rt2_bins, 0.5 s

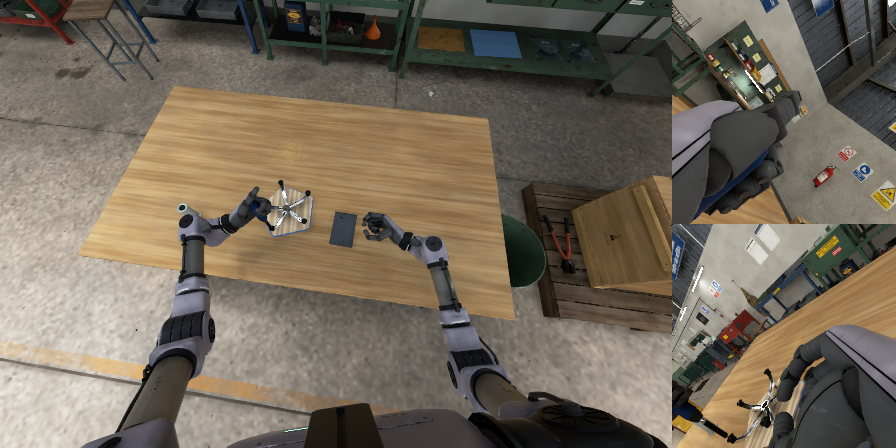R 465 -128 172, 3 99 -17, 100 -4 -5, 2, tips 15 34 108, 22 58 110, 5 43 74, -11 40 66, -27 38 59. L 523 153 262, -34 -93 11, -93 32 -18, 0, tips 66 -94 79, 21 -41 74, 5 -39 73, -11 -36 71, -28 -44 73. Base. Camera 215 -7 890, 36 -4 -93, -12 -99 0

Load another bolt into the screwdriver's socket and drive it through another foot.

0 128 128 128 128 128 128 252 128 128 128 128 128 128 128 128 128 128 128 128 128 128 128 128 128 132 128 128 128 255 128 128 128 128 128 128 128 128 128 128 128 128 128 128 128 128 128 128
